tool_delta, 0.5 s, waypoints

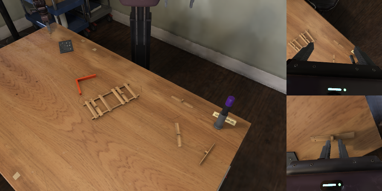R -743 914 1526, 0 100 0, -37 0 93, 20. L 175 476 1013, 0 100 0, 100 0 -3, 110. Base. Camera 964, 1 75 66, 100 -1 0

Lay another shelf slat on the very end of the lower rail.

R502494532500500497500 L500500500 B500500500
